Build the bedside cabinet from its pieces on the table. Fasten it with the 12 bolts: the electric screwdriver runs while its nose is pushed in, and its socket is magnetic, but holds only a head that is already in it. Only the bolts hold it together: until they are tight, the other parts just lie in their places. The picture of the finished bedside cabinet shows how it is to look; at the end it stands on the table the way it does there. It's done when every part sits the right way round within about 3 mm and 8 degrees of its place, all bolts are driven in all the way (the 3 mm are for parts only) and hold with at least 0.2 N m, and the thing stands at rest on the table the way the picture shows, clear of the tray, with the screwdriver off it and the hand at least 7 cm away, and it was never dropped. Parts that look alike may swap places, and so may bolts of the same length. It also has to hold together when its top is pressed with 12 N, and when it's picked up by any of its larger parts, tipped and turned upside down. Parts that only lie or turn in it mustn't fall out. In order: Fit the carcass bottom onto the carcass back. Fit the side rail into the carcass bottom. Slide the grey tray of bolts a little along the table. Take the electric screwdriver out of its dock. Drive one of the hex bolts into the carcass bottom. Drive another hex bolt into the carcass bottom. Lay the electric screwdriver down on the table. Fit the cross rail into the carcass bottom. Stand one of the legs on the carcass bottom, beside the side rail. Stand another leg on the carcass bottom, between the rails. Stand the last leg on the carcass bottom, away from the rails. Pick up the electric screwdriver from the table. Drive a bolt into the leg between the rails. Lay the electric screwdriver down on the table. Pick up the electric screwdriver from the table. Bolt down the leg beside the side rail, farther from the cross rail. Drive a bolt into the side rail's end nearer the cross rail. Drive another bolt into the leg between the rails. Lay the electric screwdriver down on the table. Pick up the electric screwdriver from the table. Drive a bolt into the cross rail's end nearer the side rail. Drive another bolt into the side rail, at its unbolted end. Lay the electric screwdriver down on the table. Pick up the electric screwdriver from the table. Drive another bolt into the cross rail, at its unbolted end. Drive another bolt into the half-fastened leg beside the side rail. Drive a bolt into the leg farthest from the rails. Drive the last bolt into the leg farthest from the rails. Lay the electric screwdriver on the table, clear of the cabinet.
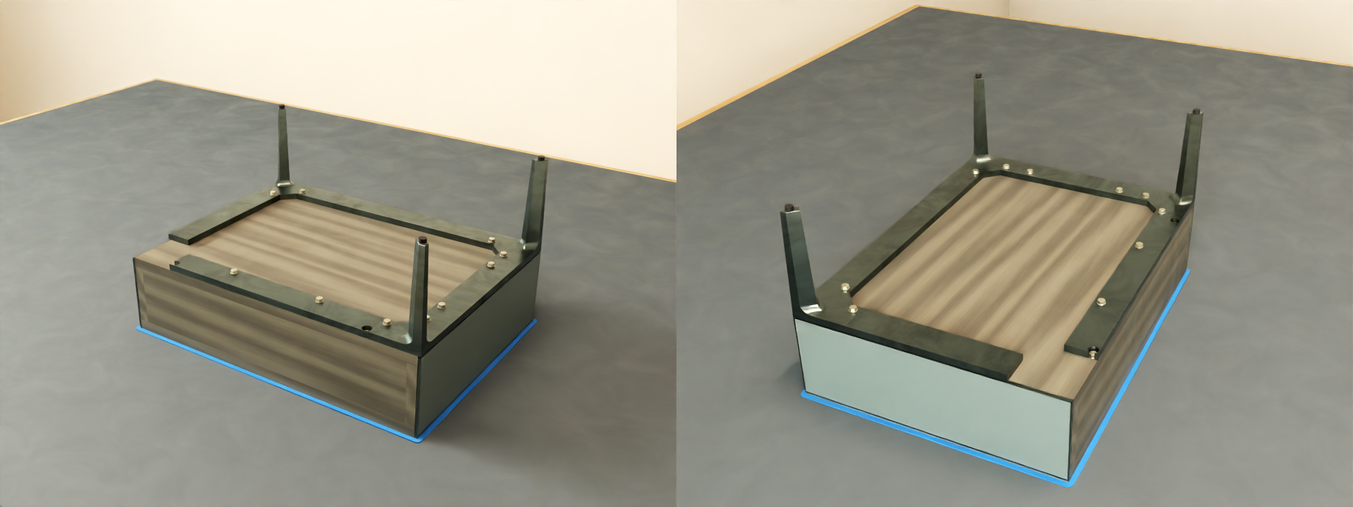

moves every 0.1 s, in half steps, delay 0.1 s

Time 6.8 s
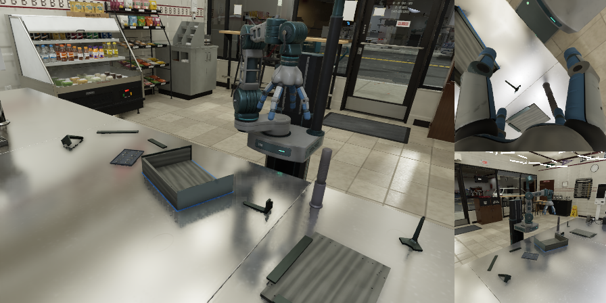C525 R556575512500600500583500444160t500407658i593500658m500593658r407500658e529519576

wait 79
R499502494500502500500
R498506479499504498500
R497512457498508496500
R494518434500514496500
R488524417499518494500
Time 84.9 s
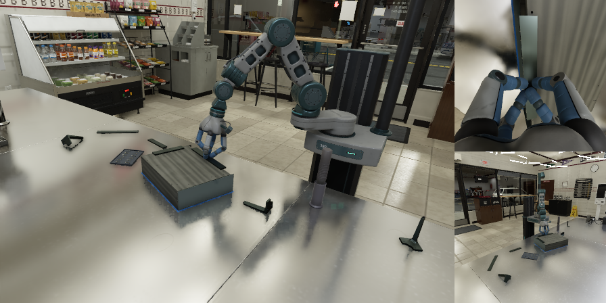C525 R488627522480597487403483518001t500481652i518500656m500501644r484500652e548511537

R504506489500494500500t500481506i520500501m500529509r478500506
R502508495495496507500t500484504m500524506r478500505
R500510500490500512500t500494501i507500501m500521506r489500502
R501506502492500511500t500500499m500507502r498500501
R503506501m500499500r503500500
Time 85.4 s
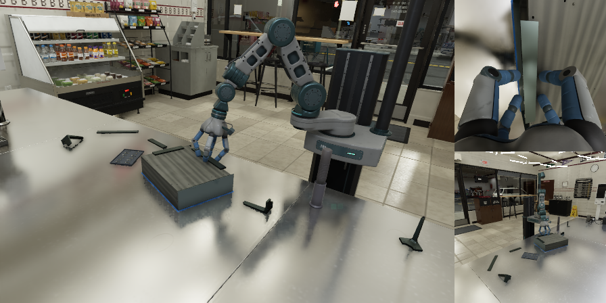C525 R488628520477596483404480517058t500461658i537500657m500538658r461500658e549510538

hold
Rt500501500
R500498500
R500492500i499500500
hold
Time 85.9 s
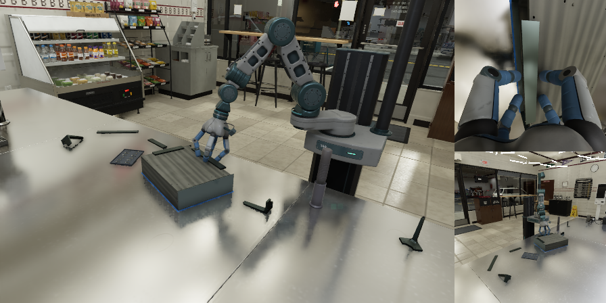C525 R489628520475595482404478517055t500463657i537500658m500537658r463500658e550510539

R500496500
hold
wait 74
R500498500
hold
R498494501
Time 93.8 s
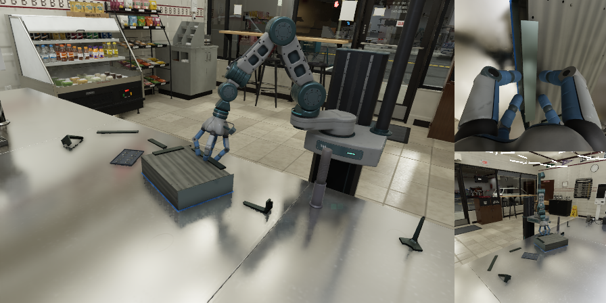C525 R488627520475595482404478517055t500463657i536500658m500537658r463500658e550510539

R498492501
R500490500
R500486500
R500480500
R498476501
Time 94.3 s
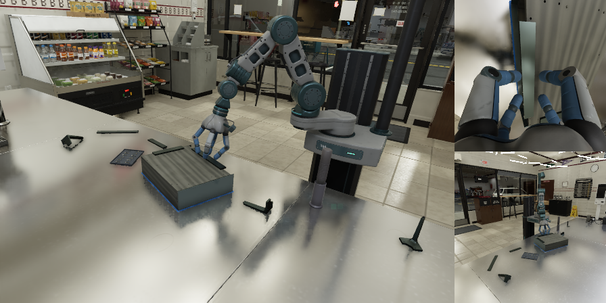C525 R488625520475595482404477517055t500463657i536500658m500537658r463500658e551509539

R496474509503498496500
R489474519504496496500t500499500i501500500r499500499
R478476533507494492500
R469480546511490490500r499500500
R461490562513488487500
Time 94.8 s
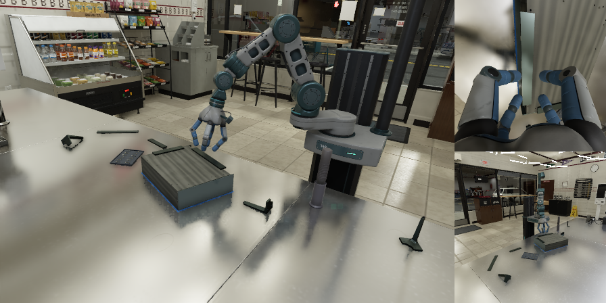C525 R484618527481597486402482511055t500463657i537500658m500537658r463500657e552508542

R457498571515486486500
R451502573514486484500
R452504571514486484500
R459504561513486487500
R469504551511490490500
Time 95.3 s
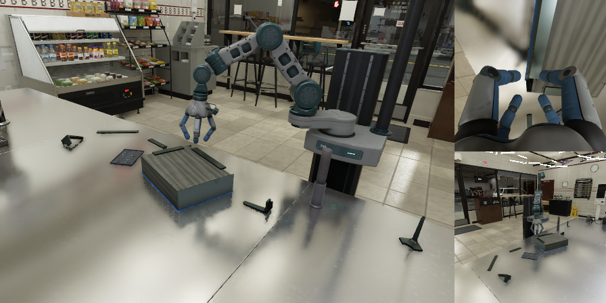C525 R473618546496600497400496496055t500463657i537500658m500537658r462500658e539517548

R479502535506494495500
R487500522504496496500
hold
hold
R500500500
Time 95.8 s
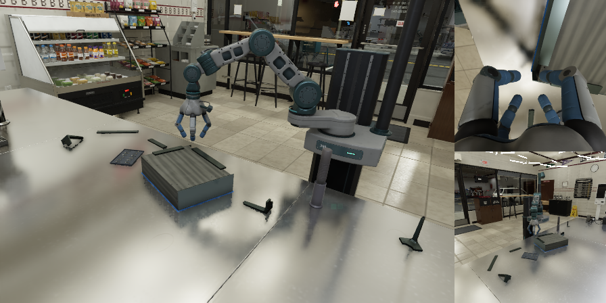C525 R470618551500600500400500492055t500463657i537500658m500537658r462500658e535521550

hold
hold
R499500498 B499500502
R500500491500498500500 B495500510
R504500476500496500500 B489500521
R508498458500492500500 B483500532
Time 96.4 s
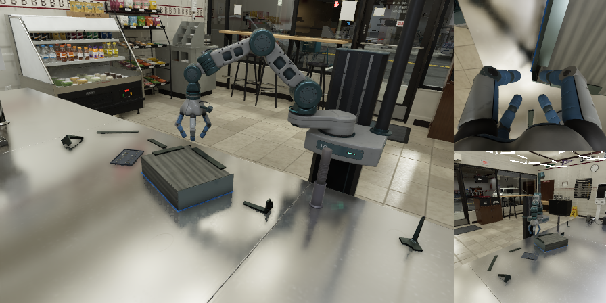C525 R471618550500600500400500491055t500463657i537500658m500537658r462500658e536521549

R510498448501490502500 B478499542
R513498449501490502500 B473499551
R516500452500492500500 B469498558
R516500461500494500500 B465498564
R515500463500494500500 B462498569
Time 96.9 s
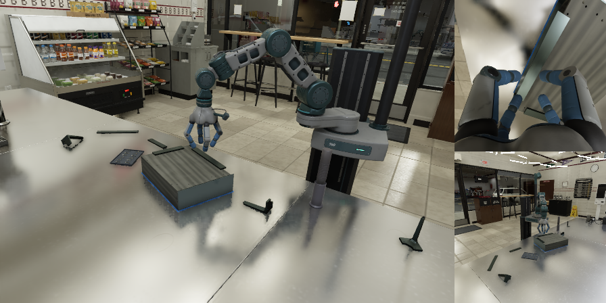C525 R488618519500600500407500464055t500463657i537500658m500537658r462500658e552520536

R515498472500494500500 B460497573
R513500478 B459497577
R513500480500496500500 B458497578
B458497577
B458497576
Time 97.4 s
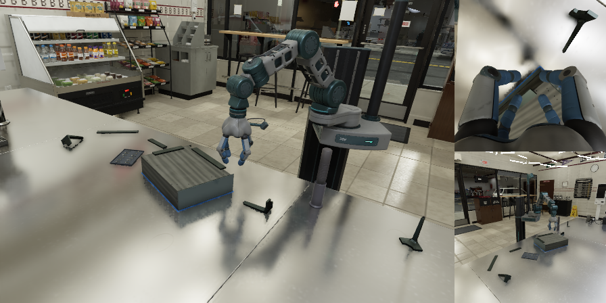C525 R522618495500600500424500435055t500463657i537500658m500537658r462500658e576519532

R497500504 B460497572
R490500507499502498500 B463497567
R483500511499504498500 B467498560
R475500517500504500500 B471498552
R470500521500506500500 B475498546
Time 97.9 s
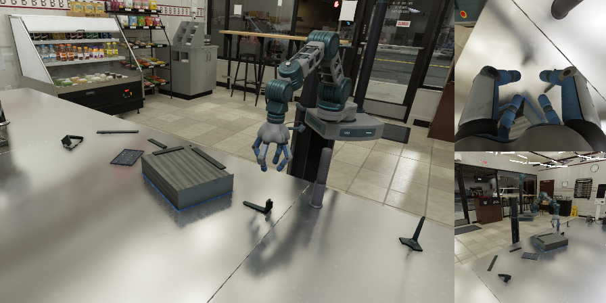C525 R548618488500600500440500420055t500463657i537500658m500537658r462500658e590519537

R468500520500506500500 B479499537
R462502523500508500500 B485499526
R455502527500510500500 B491499516
R456500524500510500500
R457500526500508500500 B499499499
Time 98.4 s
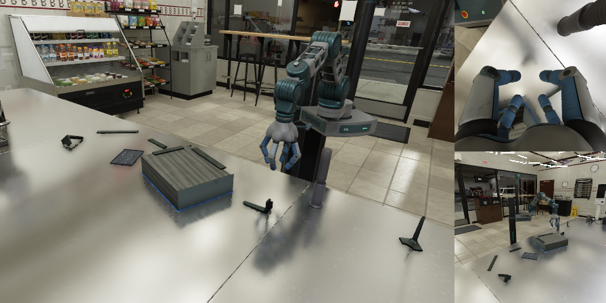C525 R553618493500600500445500416055t500463657i537500658m500537658r462500658e593520543

R461500524500508500500 B500499493
R467500523500506500500 B500499486
R470500521500506500500 B501499480
R474500520500506500500 B500499475
R476500519500506500500 B500499470
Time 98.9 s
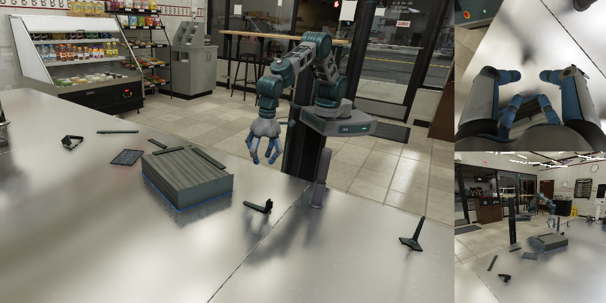C525 R539618503500600500437500422055t500463657i537500658m500537658r462500658e585521549

R478500520500506500500 B500499464
R478500520500506500500 B500499459
R480500519500504500500 B500499454
R481498521500504500500 B500499449
R484500521500504500500 B500499445
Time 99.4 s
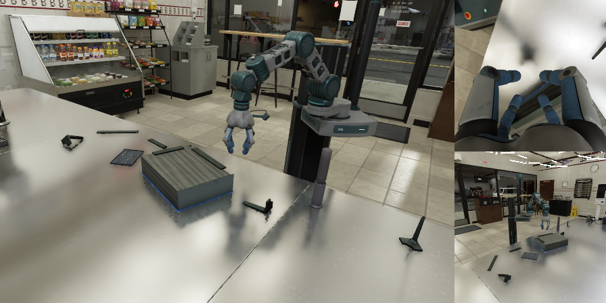C525 R516618525500600500423500436055t500463657i537500658m500537658r462500658e571522560

R486500521500504500500 B500499441
R487500520500504500500 B499499437
R488498517500504500500 B499499433
R491498518500504500500 B499499429
R491500518500504500500 B500499426
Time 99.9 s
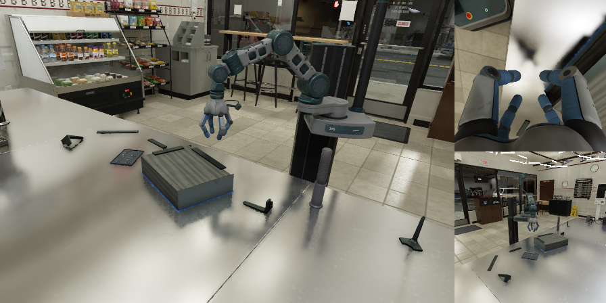C525 R493618562500600500409500459055t500463657i537500658m500537658r462500658e555522581

R493500517 B500499424
R495500516501502502500 B499499422
R497500513501502502500 B499499420
R499500512500504500500 B499499417
R498500510 B499499416
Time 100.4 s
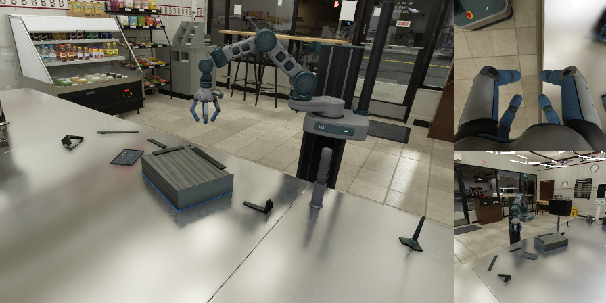C525 R478618618500600500400500494055t500463657i537500658m500537658r462500658e543523617

R500500509 B499499416
R501498506 B499499415
R500500504 B499499415
B499499415
R500500500 B499499416
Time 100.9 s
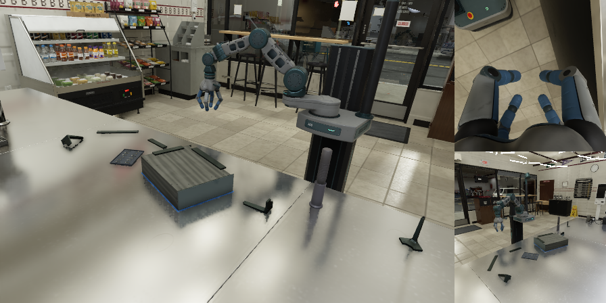C525 R482618668500600500403500524055t500463657i537500658m500537658r462500658e543523644

B499499418
R499500494 B499499419
R496500493 B499498421
R496500493 B499498423
R496500491501498502500 B499498426
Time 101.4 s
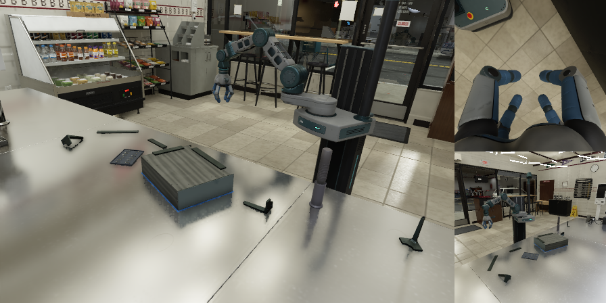C525 R503618718500600500417500555055t500463657i537500658m500537658r462500658e554523678

R493500490 B499498428
R492498488500496500500 B499498432
R489498487 B499498436
R487498487500496500500 B499498440
R486500485 B499498443
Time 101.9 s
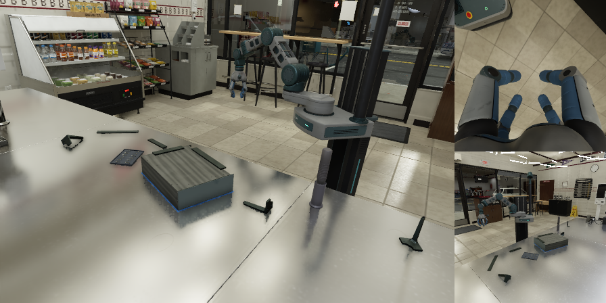C525 R526618746500600500431500572055t500463657i537500658m500537658r462500658e566522694

R486500485500496500500 B499498448
R483500484500496500500 B499498453
R480500483500496500500 B499498458
R479500484500496500500 B499498463
R479500484500496500500 B500498469
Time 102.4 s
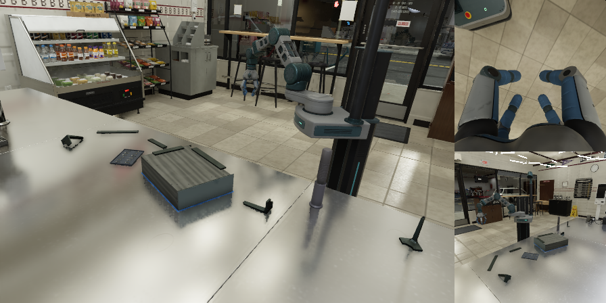C525 R546618763500600500443500582055t500463657i537500658m500537658r462500658e577522705

R479500484500494500500 B499498474
R477500485500494500500 B499498480
R476498483500494500500 B499498485
R477500485500496500500 B498498490
R473500482500494500500
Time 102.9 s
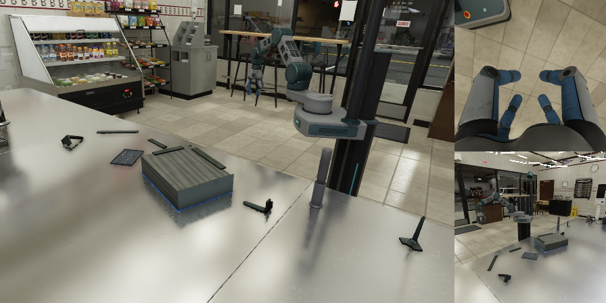C525 R552618768500600500447500585055t500463657i537500658m500537658r462500658e581521709

R479500484
R483500488500498500500
R489500492500498500500
R494500496
R497500499
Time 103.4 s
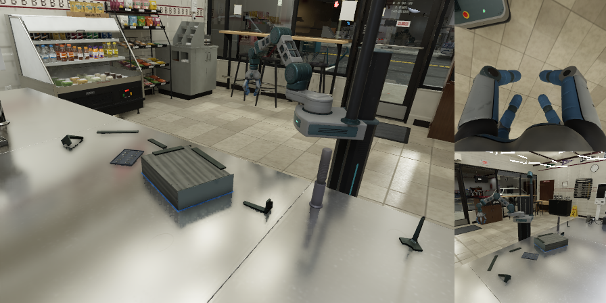C525 R549618765500600500445500583055t500463657i537500658m500537658r462500658e579521707

hold
hold
hold
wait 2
B500500501
R496500497 B502500505
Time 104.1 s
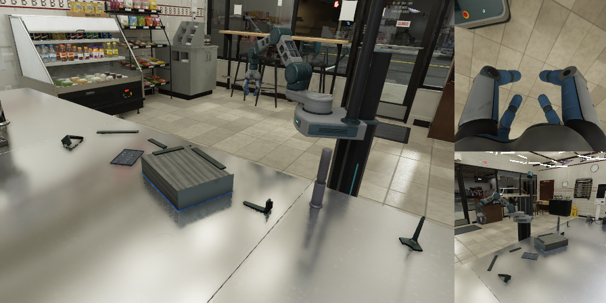C525 R548618765500600500445500583055t500463657i537500658m500537658r462500658e579521707

R487500491500498500500 B506500513
R473500482500494500500 B510500525
R461500470500490500500 B515501538
R453500463500490500500 B519501549
R454500461502490499500 B523502558
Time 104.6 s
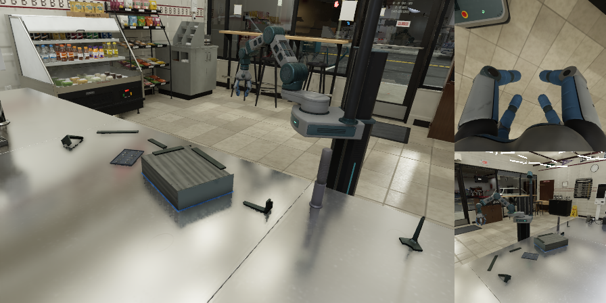C525 R528618754499600500435500576055t500463657i537500658m500537658r462500658e568521702

R462500463502490499500 B526502566
R466498463500492500500 B530503573
R475500468500494500500 B533503579
R478500469500492500500 B535504584
R485500474 B536504586
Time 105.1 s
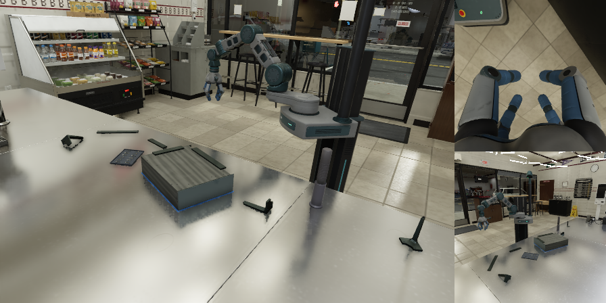C525 R474618706500600500413499549055t500463657i537500658m500537658r462500658e528520670

R490498480500496500500 B537505586
B538505585
B538505583
R503500505500502500500 B538505580
R505500511 B536505576
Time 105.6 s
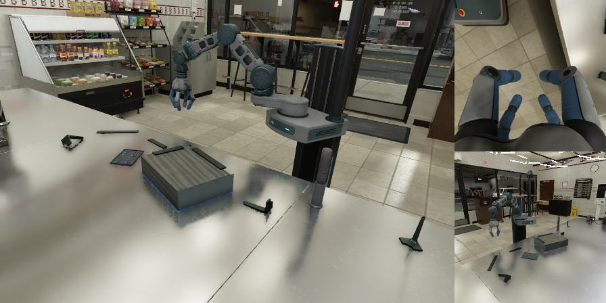C525 R437618646500600500402500518055t500463657i537500658m500537658r462500658e500520629

R504500516500504500500 B534504571
R505498524500504500500 B532504564
R504500531500506500500 B530503558
R502500530500506500500 B526503551
R500500536500506500500 B522503544
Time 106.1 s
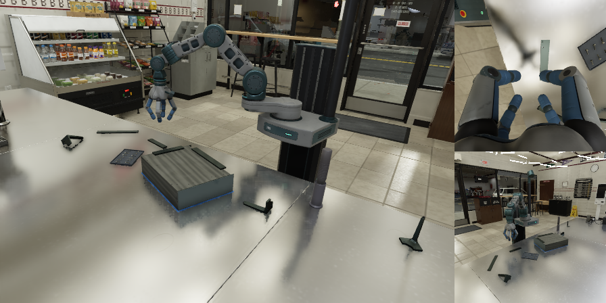C525 R424618602500600500400500498055t500463657i537500658m500537658r462500658e489520601

R501498538500506500500 B518503536
R500498540500506500500 B514502527
R497498544500508500500 B510502518
R498500546498508501500 B505502511
R498500541498508501500
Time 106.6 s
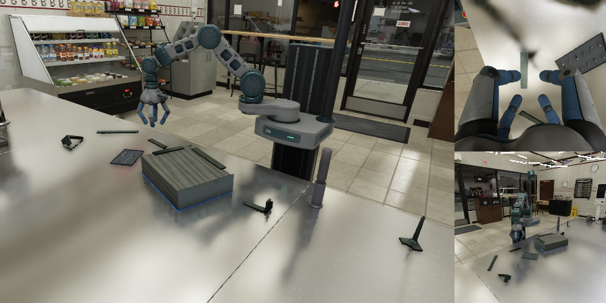C525 R419618588500600500400500494055t500463657i537500658m500537658r462500658e484521586

R499500538500506500500
R499500525500504500500
R497500508
R499498503
hold
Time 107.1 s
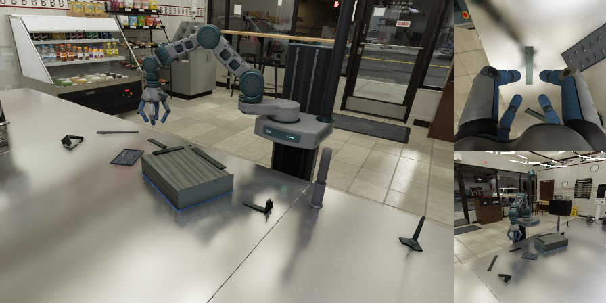C525 R419618594500600500400500497055t500463657i537500658m500537658r462500658e484521589

R499500503
R499500503
R500500504500502500500
hold
R500500500500500500500 B500500500
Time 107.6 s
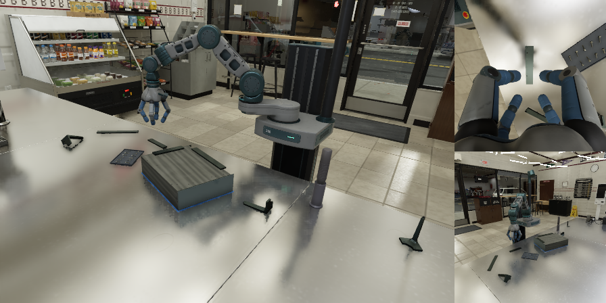C525 R419618594500600500400500497055t500463657i537500658m500537658r462500658e484521589

hold
R501502497
R502508499
R503516501
R503528501
R503536501
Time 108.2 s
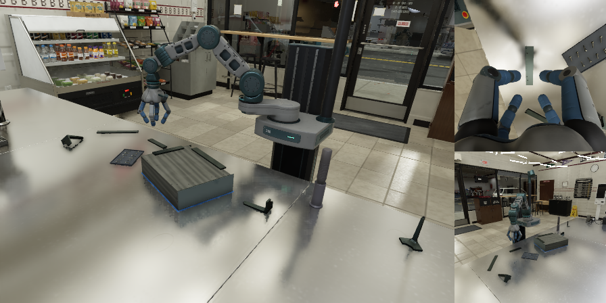C525 R419620594500600500400500497055t500463657i537500658m500537658r462500658e483521589

R501540502
R502538504500502500500
R501530502
R500520500
hold
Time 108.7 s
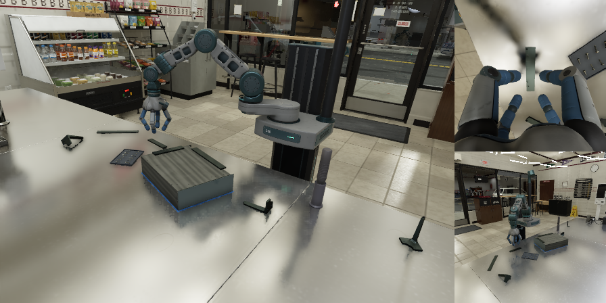C525 R420630595500600500400500498055t500463657i537500658m500537658r462500658e480525590

hold
hold
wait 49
R502502499i499500500m500499500r501500500
R502508499t500503499i494500498m500494498r506500498
R503518496t500507498i488500496m500488496r512500496
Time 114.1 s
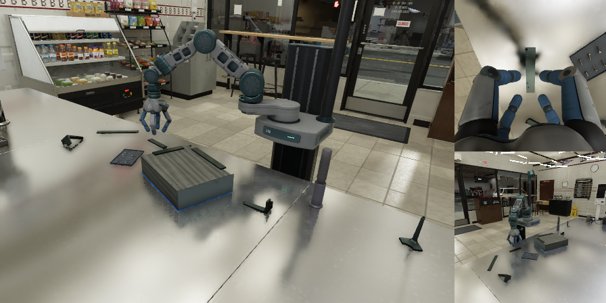C525 R420631594500600500400500498053t500463657i536500657m500536657r464500657e480526590

R505534493502500499500t500511497i483500494m500483494r517500494
R509546491t500508498i488500496m500488496r513500496
R505548493500498500500t500495502i509500503m500509503r492500503
R504542498
R503530501500500500500i512500504
